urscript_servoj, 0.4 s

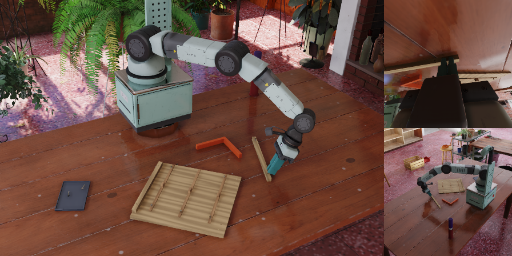R joints -30 80 5 48 -19 73 -26, 512 227 32, -15 -39 -91, 92 -39 1, 6. Camera 1553 -698 1068, -73 42 -54, 48 88 2
servoj([-0.5259, 1.4021, 0.0839, 0.8359, -0.3393, 1.2802, -0.4461])
rq_move(239)

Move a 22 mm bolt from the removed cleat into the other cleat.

servoj([-0.5251, 1.3713, 0.0845, 0.8612, -0.3382, 1.2862, -0.4463])
rq_move(255)
